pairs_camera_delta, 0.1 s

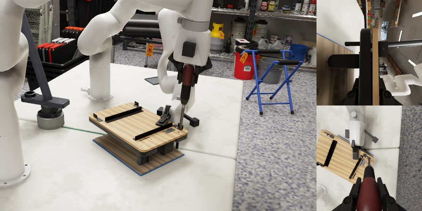R 90 -88 1006, -9 87 48, 94 23 -24, 34. L 13 73 1142, -39 37 -84, 4 -91 -41, 24. Camera 610, 5 -91 -40

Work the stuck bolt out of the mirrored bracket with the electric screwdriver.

R: position x=+2 y=+1 z=+1 rotation rx=-0.1 ry=-5.4 rz=-2.7 grip=-33 | L: position x=-4 y=+6 z=+0 rotation rx=+2.2 ry=+0.1 rz=-0.5 grip=-24
